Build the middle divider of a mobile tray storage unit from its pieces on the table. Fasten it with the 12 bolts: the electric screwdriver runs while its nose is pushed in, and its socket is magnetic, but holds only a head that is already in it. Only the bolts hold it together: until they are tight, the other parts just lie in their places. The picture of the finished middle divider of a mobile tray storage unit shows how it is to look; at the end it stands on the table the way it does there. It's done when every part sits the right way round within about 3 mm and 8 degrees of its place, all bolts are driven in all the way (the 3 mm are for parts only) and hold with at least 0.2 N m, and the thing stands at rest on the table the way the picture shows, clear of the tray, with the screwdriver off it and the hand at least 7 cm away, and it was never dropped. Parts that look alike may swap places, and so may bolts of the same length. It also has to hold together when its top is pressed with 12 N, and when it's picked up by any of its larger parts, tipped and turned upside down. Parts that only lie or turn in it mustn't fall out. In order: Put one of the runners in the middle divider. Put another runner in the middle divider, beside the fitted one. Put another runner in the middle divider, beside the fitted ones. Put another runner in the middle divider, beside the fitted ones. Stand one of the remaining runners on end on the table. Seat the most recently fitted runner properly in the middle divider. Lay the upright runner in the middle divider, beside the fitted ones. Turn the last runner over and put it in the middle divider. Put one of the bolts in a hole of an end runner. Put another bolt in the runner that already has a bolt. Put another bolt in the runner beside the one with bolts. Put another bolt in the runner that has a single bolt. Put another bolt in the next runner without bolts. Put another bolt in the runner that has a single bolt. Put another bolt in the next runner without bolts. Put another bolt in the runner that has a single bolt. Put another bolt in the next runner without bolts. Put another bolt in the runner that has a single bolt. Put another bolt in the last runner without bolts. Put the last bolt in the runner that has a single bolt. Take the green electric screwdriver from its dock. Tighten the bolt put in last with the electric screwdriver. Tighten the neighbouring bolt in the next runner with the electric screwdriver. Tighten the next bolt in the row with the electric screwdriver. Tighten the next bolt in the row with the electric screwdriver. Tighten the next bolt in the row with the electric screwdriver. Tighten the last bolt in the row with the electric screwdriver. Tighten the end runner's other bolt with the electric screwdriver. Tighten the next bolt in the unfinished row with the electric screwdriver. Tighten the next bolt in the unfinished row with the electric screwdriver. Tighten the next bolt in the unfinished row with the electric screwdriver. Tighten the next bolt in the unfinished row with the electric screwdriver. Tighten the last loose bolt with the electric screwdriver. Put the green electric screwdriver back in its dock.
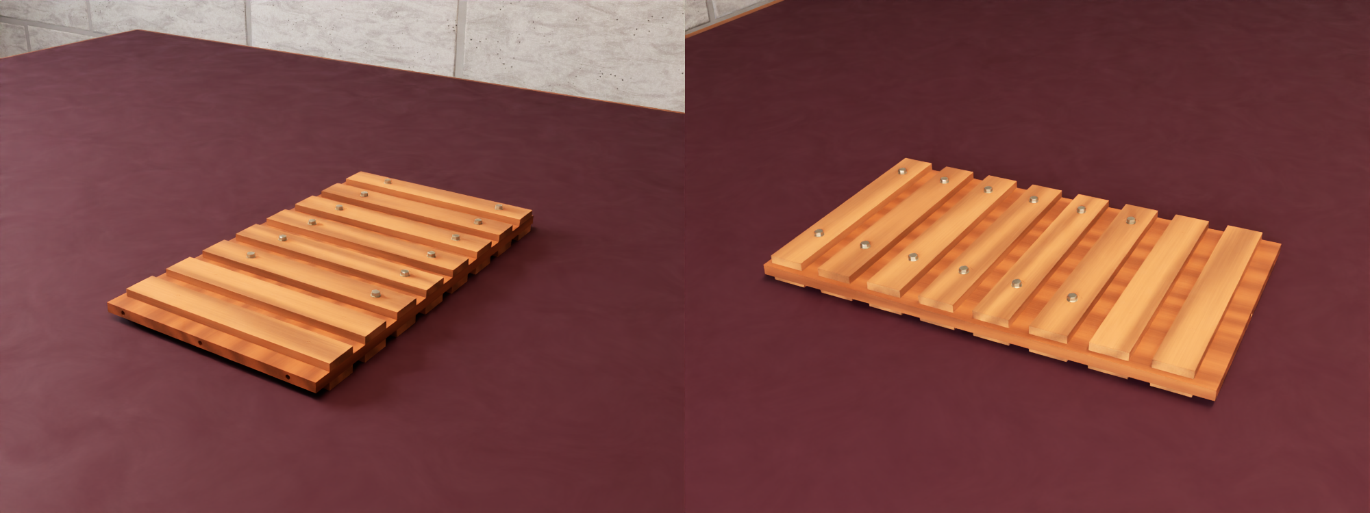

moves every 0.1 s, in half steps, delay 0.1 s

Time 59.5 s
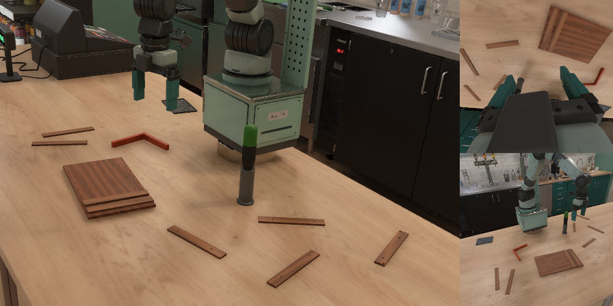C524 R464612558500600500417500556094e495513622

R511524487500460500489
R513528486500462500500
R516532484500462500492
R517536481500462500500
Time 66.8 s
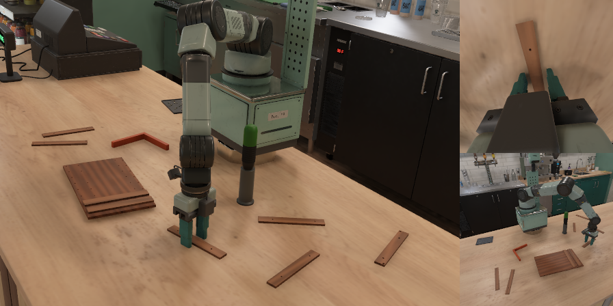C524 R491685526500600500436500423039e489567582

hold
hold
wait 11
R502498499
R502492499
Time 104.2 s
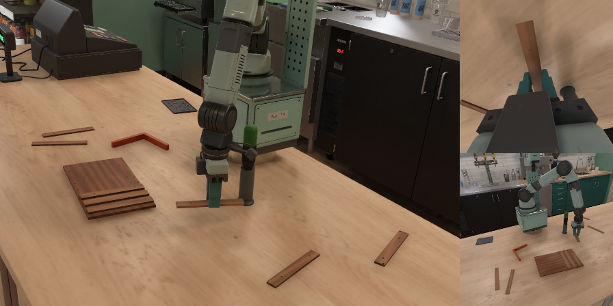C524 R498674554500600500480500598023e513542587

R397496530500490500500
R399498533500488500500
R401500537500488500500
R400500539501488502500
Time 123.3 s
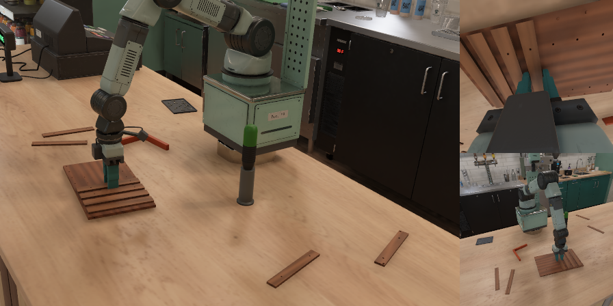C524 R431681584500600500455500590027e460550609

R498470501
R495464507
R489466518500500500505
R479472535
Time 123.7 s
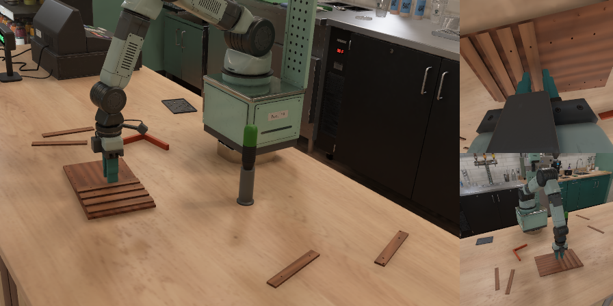C524 R430676585500600500455500589027e462546611

R468476553500498500500
R459484573
R455494586500498500503
R451498591500498500500
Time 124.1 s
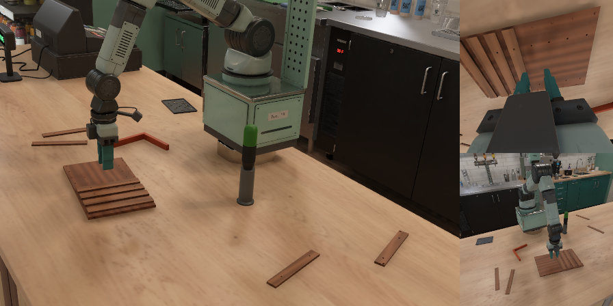C524 R424671595500600499455500589032e458541619

R450498594502498499503
R449500592502498499500
R448502590500498500503
R447502591500498500500
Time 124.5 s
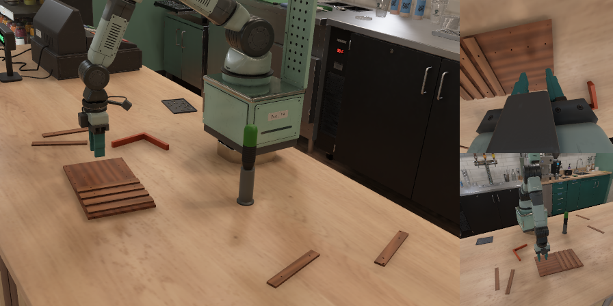C524 R414670614500600500453500588038e451541632

R450502589
R451502591500498500500
R450504594500498500500
R450502594
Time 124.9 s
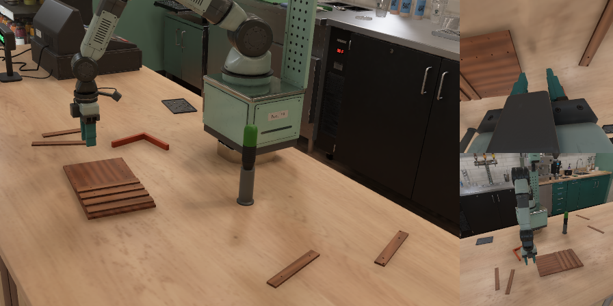C524 R404671633500600500452501588041e445543646

R450502596501498502500
R450500596
R448502593500498500500
R446502594500498500500
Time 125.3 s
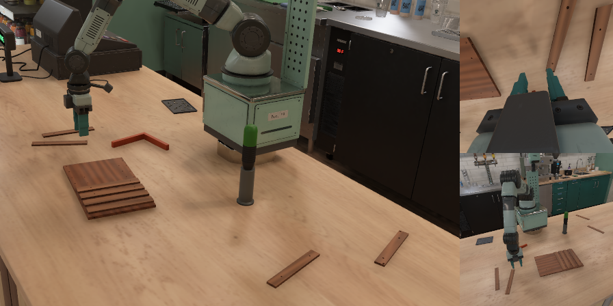C524 R393671653500600500451500587041e441546660

R449504595500498500500
R454506584
R459508577500498500500
R465512560
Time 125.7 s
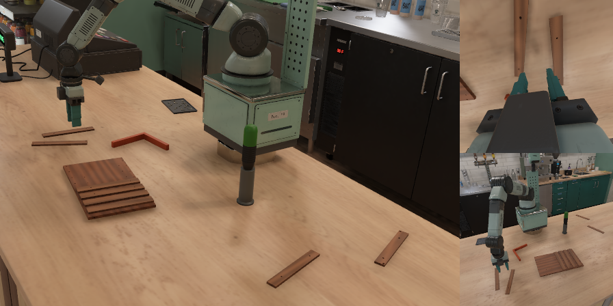C524 R383672672500600499450501587041e438553672

R473518546
R486520524
R494518513
R497510502
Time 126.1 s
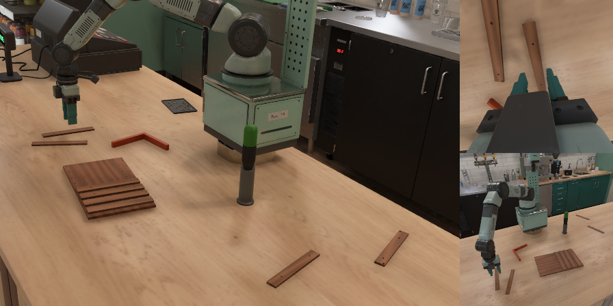C524 R377675681500600499449501586041e436560678

hold
hold
hold
hold
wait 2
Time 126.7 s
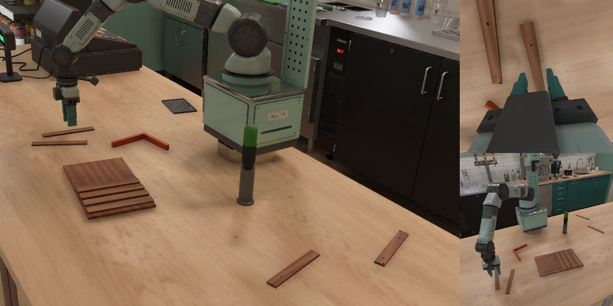C524 R377677682500600500449500586041e435561679

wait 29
R500502500
R500508500
R500514500
R500522500
R500526500501498502500
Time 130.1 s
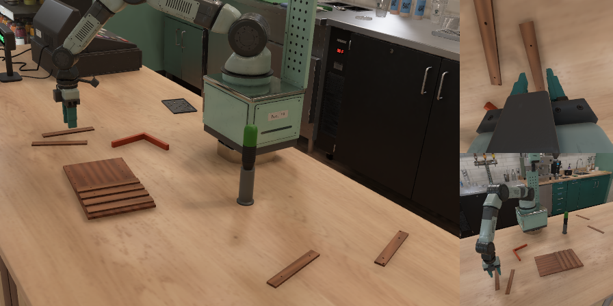C524 R377679682500600500449501586041e435562679

R499530498
R499526498
R500516500
R500508500
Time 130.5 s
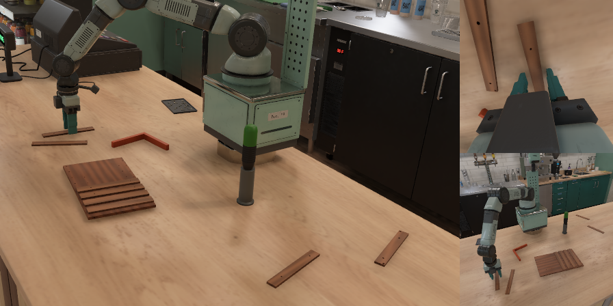C524 R377684681500600500448500586041e434566678

R500504500
hold
R500500500500500500469
hold
hold
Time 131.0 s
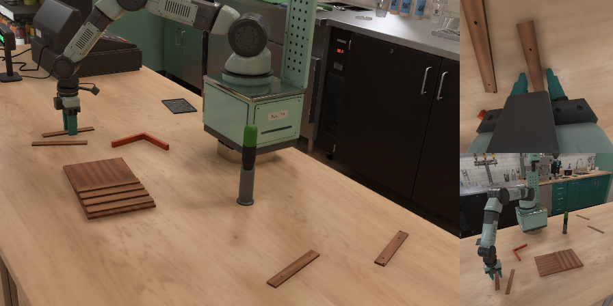C524 R377685681500600500448500586041e433567678

hold
hold
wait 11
R500498500
R500492500
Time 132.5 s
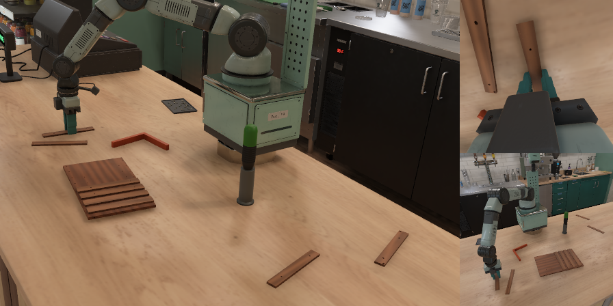C524 R377685681500600500448500586023e433567678

R501484497
R503476494
R508470486
R517464469500502500500
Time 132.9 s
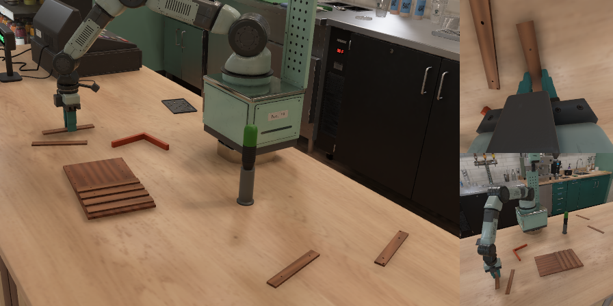C524 R377681681499600500448500586023e434564678

R528468449
R538476429
R546484416499502498500
R552488410
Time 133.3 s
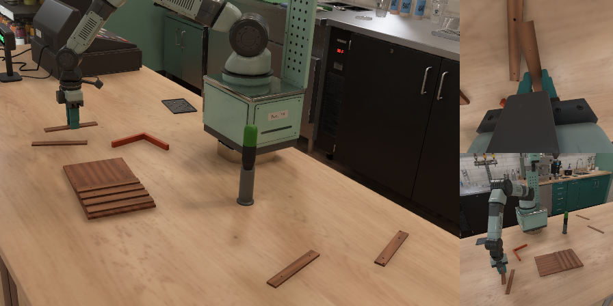C524 R383675669499600500449500586023e436555672

R554490406500502500500
R556494405500502500500
R555498403
R557500400499502498500
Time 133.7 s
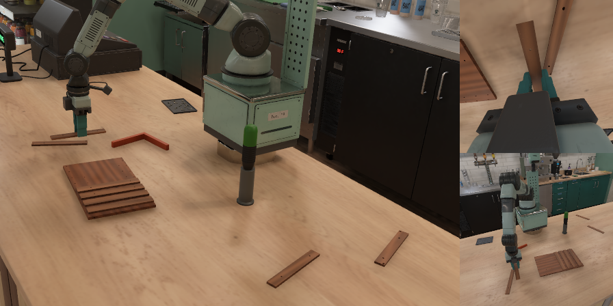C524 R395674650499600500451500587023e440548659

R556502401
R555500399500504500500
R554500402
R554502402
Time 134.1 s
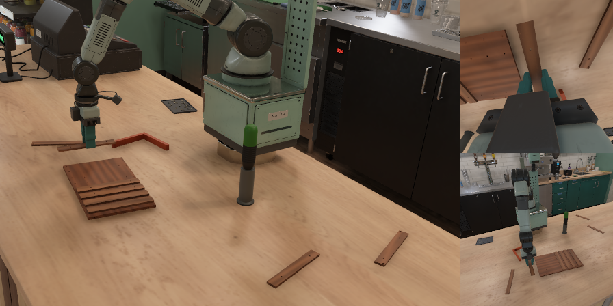C524 R406674629500600500453500588023e444545644

R552502403499502498500
R551500401
R550498406500502500500
R546500413500502500500
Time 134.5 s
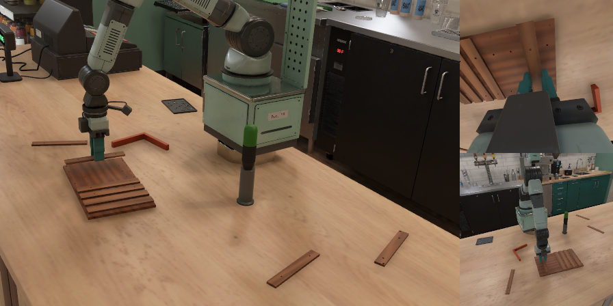C524 R417674609500600500454500589023e451544629

R543506422
R531512442500502500500
R522516462
R512518481
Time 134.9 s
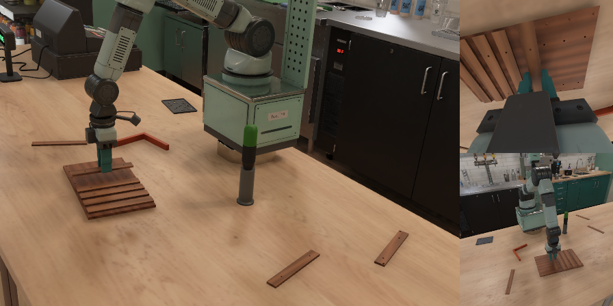C524 R425675595500600500455500589023e457545618

R505514493
R501508497
hold
hold
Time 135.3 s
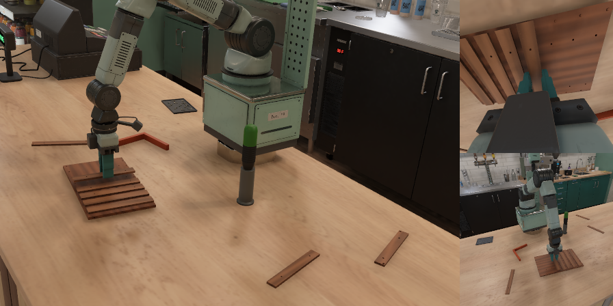C524 R426678593500600500455500589023e457547615

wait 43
R501502502
R501504502
R500508500
R500510500
R500512500
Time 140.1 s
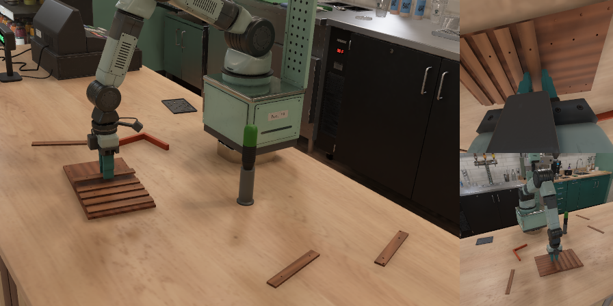C524 R426679593500600500455500589023e457548615

R500512500
R500510500
R500506500
R501506502
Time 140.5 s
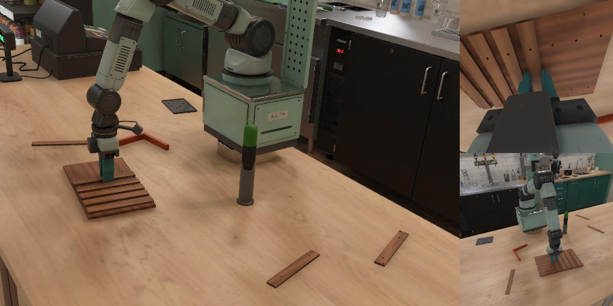C524 R426681593500600500455500589023e456549614

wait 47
R503504501
R503502501
R503500501
R503498501
R500496500
hold
